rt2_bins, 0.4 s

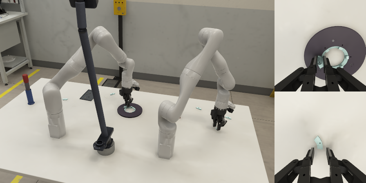R 356 -614 34, 0 0 -100, -84 -55 0, 34. L 449 1 38, 0 -1 -100, -72 -70 1, 15. Camera -1001 -411 991, 85 20 -49, 24 -97 2

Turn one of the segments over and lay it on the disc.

0 128 128 124 128 128 130 154 128 128 128 128 128 128 228
